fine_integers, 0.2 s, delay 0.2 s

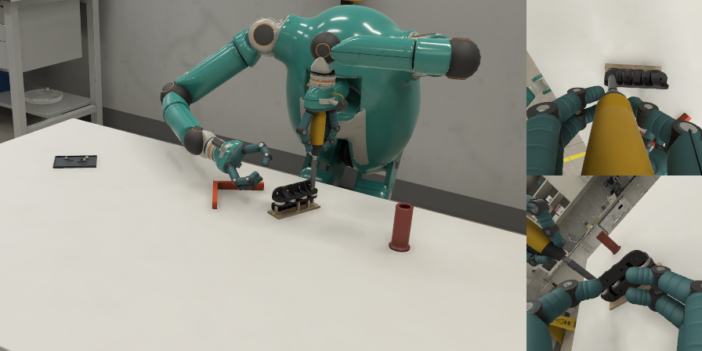R 495 -39 84, 26 96 -7, 69 -24 -68, 22, tips 0 -20 129, 12 19 131, -12 19 131. L 456 77 165, 4 -1 -100, 88 -47 3, 23, tips 0 21 145, 12 -18 146, -12 -19 146. Base. Camera 2035 654 772, -84 -38 -38, -43 90 5
49511,-3875,8366,-16432,-4711,-8179,2193,0,-2024,12929,1151,1902,13075,-1151,1855,13094,45553,7720,16548,26675,16113,411,2278,0,2120,14522,1152,-1840,14599,-1151,-1896,14586,0,0,0

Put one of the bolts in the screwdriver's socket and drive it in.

49513,-3872,8355,-16434,-4711,-8179,2184,0,-1942,12923,1152,1915,13067,-1152,1871,13091,45563,7700,15753,26684,16119,426,826,0,1326,14224,1151,-1354,14399,-1151,-1322,14381,-1,0,0
